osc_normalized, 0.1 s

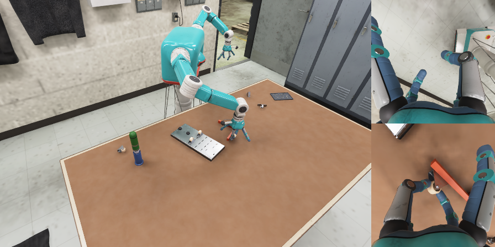R 422 -526 40, 0 -1 -100, 38 92 -1, 18, tips 0 -14 123, 86 0 116, 0 17 123, -89 0 115. L 315 490 91, 2 0 -100, 65 -76 1, 42, tips 0 28 124, 96 0 108, 0 -28 123, -92 0 112. Base. Camera 311 -1468 895, -15 75 -65, 98 19 0

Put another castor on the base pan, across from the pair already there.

[-0.014, 0.006, 0.010, 0.000, 0.000, 0.000, 0.96, 0.000, 0.000, 0.000, 0.000, 0.000, 0.000, 0.000, 0.000, 0.000, 0.000, 0.000, 0.000, 0.000, 0.000, 0.000, 0.000, 0.000, 0.000, 0.33, 0.000, 0.000, 0.000, 0.000, 0.000, 0.000, 0.000, 0.000, 0.000, 0.000, 0.000, 0.000, 0.000, 0.000, 0.000]
